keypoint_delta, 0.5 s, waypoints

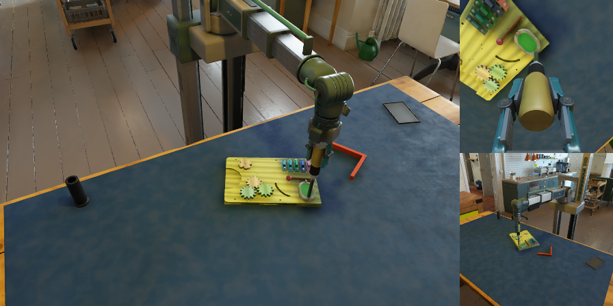R 244 665 705, 0 100 1, 72 0 -69, 34. Base. Camera 872, 0 67 74, 100 0 0

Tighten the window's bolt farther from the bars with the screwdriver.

R501506502506500490491500504 B500499500
